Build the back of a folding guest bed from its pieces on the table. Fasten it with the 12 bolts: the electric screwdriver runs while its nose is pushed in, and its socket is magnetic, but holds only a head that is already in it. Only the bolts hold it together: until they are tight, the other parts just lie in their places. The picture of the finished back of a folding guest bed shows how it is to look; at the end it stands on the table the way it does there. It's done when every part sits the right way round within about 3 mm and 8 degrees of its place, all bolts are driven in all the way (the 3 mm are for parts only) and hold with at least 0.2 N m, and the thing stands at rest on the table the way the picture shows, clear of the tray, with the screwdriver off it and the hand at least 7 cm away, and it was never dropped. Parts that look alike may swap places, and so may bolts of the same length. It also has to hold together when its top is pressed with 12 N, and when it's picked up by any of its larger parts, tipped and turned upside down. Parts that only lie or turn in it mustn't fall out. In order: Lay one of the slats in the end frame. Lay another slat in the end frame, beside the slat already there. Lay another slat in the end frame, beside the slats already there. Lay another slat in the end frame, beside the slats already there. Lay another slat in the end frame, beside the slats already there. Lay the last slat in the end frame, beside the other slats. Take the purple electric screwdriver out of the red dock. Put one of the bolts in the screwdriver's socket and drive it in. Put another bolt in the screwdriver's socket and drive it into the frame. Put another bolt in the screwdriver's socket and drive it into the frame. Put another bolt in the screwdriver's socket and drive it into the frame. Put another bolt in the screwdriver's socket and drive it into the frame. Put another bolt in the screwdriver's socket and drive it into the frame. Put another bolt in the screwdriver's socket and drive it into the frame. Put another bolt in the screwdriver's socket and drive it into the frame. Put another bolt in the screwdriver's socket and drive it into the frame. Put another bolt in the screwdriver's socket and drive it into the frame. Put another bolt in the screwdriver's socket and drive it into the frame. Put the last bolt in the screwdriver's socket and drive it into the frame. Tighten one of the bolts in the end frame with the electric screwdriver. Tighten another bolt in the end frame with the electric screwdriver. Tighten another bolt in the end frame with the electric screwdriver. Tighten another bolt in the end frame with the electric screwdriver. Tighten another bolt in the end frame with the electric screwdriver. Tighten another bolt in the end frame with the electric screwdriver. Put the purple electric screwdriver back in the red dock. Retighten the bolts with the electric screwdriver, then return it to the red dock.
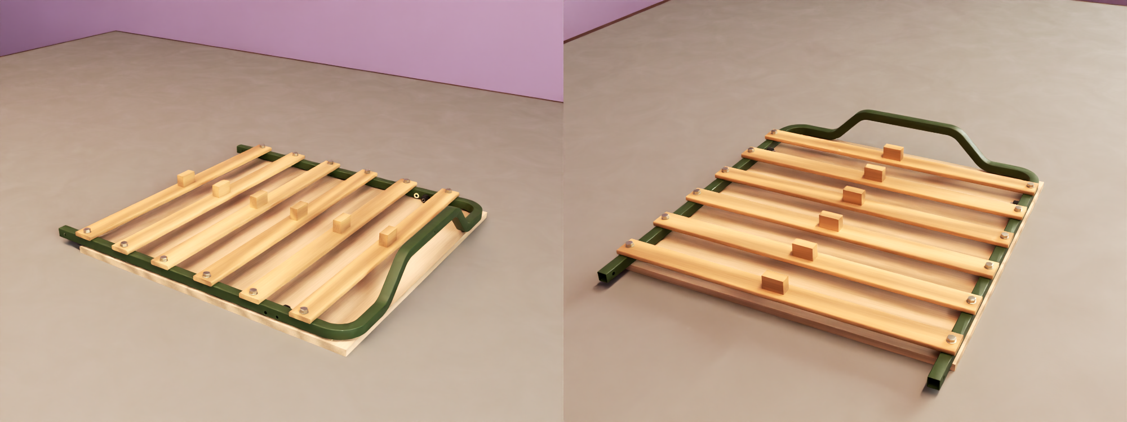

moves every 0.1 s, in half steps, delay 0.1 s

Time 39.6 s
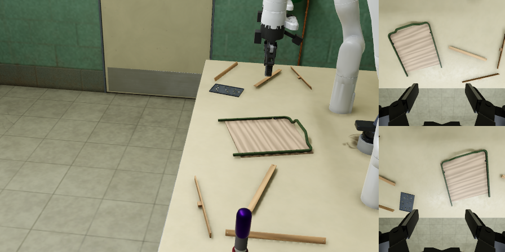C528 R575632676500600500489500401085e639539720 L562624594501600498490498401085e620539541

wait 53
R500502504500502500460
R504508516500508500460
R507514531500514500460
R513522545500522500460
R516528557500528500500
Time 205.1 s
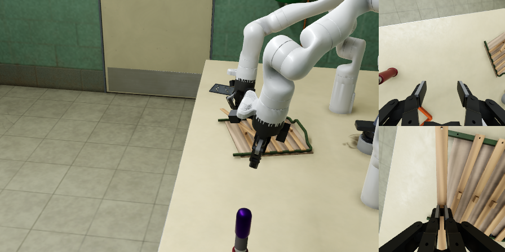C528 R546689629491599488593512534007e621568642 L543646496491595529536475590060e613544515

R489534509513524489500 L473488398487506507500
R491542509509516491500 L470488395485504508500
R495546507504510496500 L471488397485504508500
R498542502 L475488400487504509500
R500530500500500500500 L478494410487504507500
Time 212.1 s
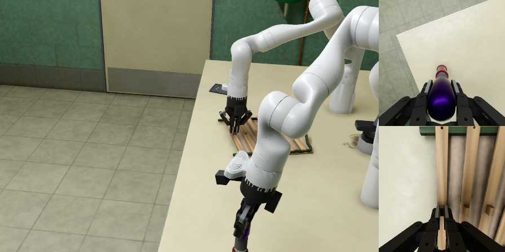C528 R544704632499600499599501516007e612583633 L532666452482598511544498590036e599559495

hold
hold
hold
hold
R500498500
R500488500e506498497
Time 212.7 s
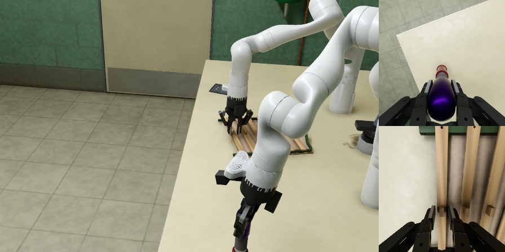C528 R544704632499600499599501516026e612584633 L532666452482598511544498590036e599559495

R500474502500500500484
R499460510500502500500
R499452526500504500500
R495460551500508500500
R492472575500510500500
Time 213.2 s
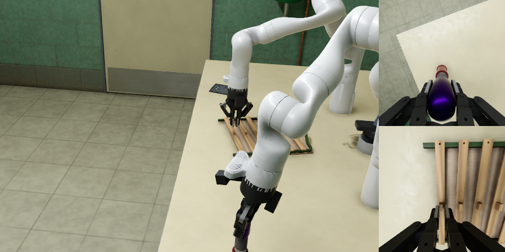C528 R544695635499600499599501514010e614579635 L532666452482598511544498590036e599559495

R494488595500512498500
R495492601500514500500
R497496605500516500500e480484534
R497496603500516500500
R493494603500514500500
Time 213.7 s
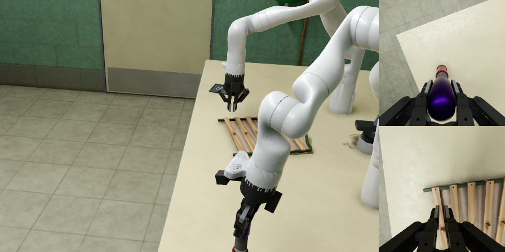C528 R543693661499600499600501501010e610573645 L532666452482598511544498590036e599559495

R495496601500514500500
R499500605502516500500
R499498605500516500500
R497496607500514500500
R497494605500514500500e469502546
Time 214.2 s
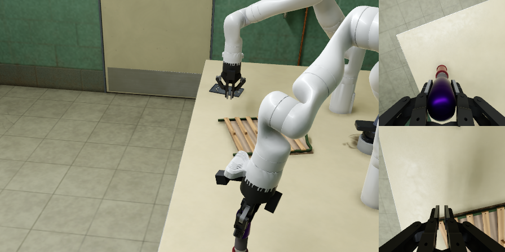C528 R542692689499600499599501487010e603570658 L532666452482598511544498590036e599559495

R499498603502514500500
R497500605502516500500
R497500603500516498500
R495496601500514500500
R496496593500514500500
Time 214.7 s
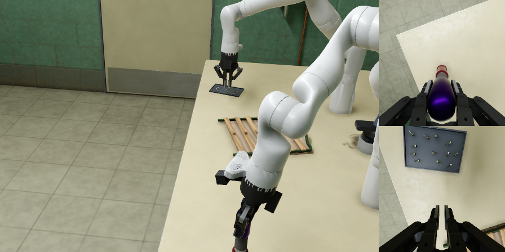C528 R541691717500600499596500473010e594571671 L532666452482598511544498590036e599559495

R497496581500512500500
R499498563500508500500
R497500545502506500500
R498502522
hold
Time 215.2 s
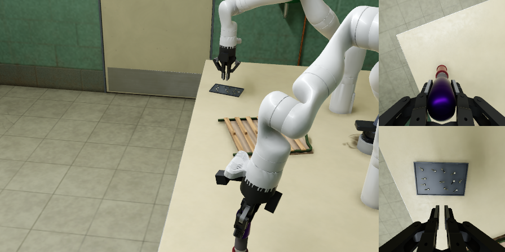C528 R540690734500600500594500465010e588573683 L532666452482598511544498590036e599559495

R498498502500500502500
hold
hold
hold
hold
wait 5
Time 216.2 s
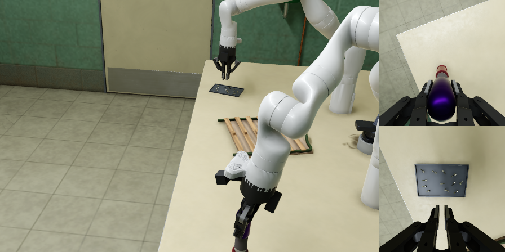C528 R540690735499600500594501465010e588573684 L532666452482598511544498590036e599559495

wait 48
R502502502500496500500
R502504504500490500500
R505504510500482500500
R507506513500474500500e497498512
R510508519500468500500
